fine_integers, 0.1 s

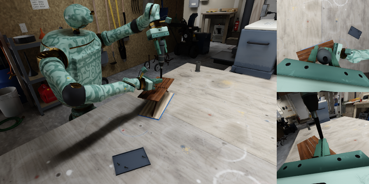R 606 6 193, 63 76 -16, 77 -64 0, 2. L 618 11 362, 31 -26 -91, -64 -77 0, 31. Base. Camera 782 -847 601, -30 82 -48, 95 31 -6
60620,609,19253,-18553,-8720,-15766,168,61812,1061,36178,27648,-9970,5839,3112,0,0,0

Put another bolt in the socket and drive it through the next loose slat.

60558,598,19340,-18518,-8711,-15796,0,61594,894,36212,27667,-10002,5909,0,-1,2,1
